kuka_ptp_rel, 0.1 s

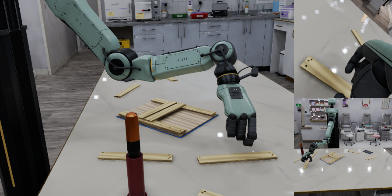R joints 20 34 68 -33 -87 64, 667 -328 46, -1 1 -100, 5 -100 -1, 29, tips 22 23 129, 22 90 130, 8 52 89, -13 49 79. Torso joints 601. Base. Camera 398 -1089 445, 0 95 -32, 100 -2 -5

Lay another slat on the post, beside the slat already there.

PTP_REL {A1 0.36, A2 0.95, A3 -1.87, A4 0.04, A5 0.62, A6 0.57}
GRIP(29.9)
